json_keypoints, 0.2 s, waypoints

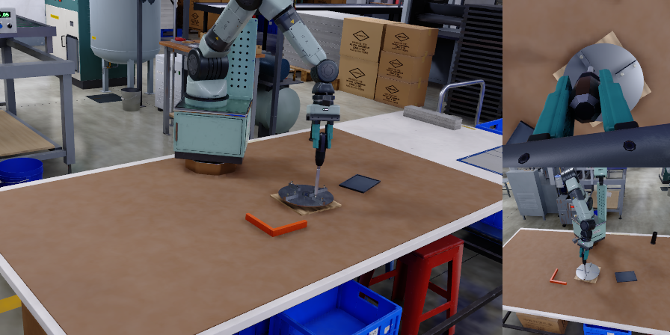R 292 381 214, 27 6 -96, 23 -97 0, 29. Camera 1976 261 739, -94 -5 -35, -8 99 7
{"arm": {"points": [258.7, 373.6, 329.2, 286.0, 404.8, 214.0, 297.4, 357.4, 214.1]}}

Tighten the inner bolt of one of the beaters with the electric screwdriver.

{"arm": {"points": [258.5, 373.5, 328.1, 289.1, 391.0, 212.9, 293.8, 371.5, 213.0]}}
